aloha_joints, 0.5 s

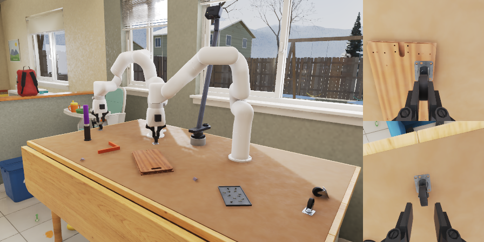R joints -21 12 -47 132 14 41 24, 231 -745 89, 0 0 -100, -98 20 0, 32. L joints 48 8 7 126 -2 46 -64, 328 -56 121, 0 0 -100, -86 50 0, 12. Camera 1305 929 500, -76 -62 -21, -64 77 2
[0.840, 0.148, 0.127, 2.193, -0.028, 0.808, -1.113, 0.13, -0.369, 0.213, -0.815, 2.298, 0.239, 0.710, 0.420, 0.36]

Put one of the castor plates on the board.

[0.840, 0.193, 0.135, 2.212, -0.032, 0.737, -1.138, 0.00, -0.369, 0.214, -0.815, 2.298, 0.240, 0.710, 0.419, 0.36]
